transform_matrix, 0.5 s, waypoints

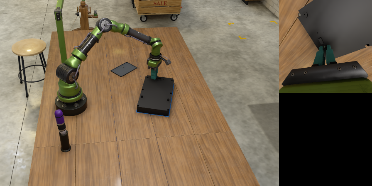R 485 161 814, 0 0 -100, -55 -83 0, 12. Camera 143 -1389 1902, 13 78 -61, 99 -14 3
matrix: 0.835 -0.551 0.001 0.485 -0.551 -0.835 0.001 0.161 0.000 -0.002 -1.000 0.814; gripper: 0.012

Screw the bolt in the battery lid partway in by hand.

matrix: 0.939 0.343 0.000 0.485 0.343 -0.939 0.001 0.152 0.001 0.000 -1.000 0.814
